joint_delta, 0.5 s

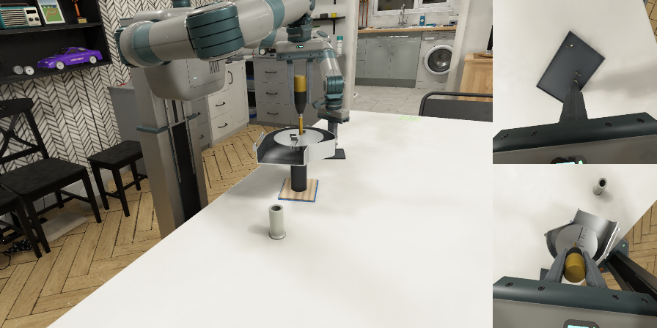R joints 95 22 -83 113 -83 96 -26, 507 -31 314, 0 1 -100, -89 -46 -1, 36. L joints 70 60 -100 116 -112 70 -52, 481 333 22, 0 0 -100, -92 39 0, 0. Torso joints 741. Base. Camera 925 -927 563, -52 74 -42, 83 55 -8

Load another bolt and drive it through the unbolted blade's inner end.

R499500500498501500498490 L499499499499499500500501 B500500500
